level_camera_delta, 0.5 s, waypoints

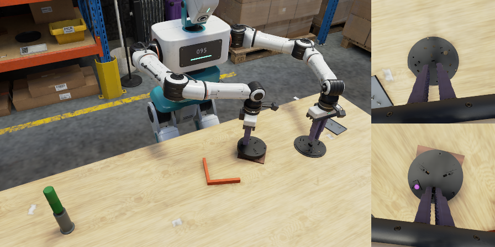R 263 870 901, 0 100 0, -26 0 -97, 8. L 563 867 922, 0 100 0, -93 0 -36, 17. Base. Camera 927, 0 65 76, 100 0 0

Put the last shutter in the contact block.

R500503499500500500499 L500500500 B500500500
